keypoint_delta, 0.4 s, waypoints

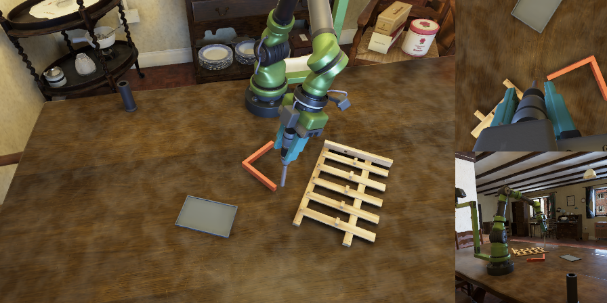R 113 533 479, -27 95 -14, -46 0 89, 34. Camera 1508, -3 74 67, 100 4 0

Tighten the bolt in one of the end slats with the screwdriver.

R549531466491500520517500457
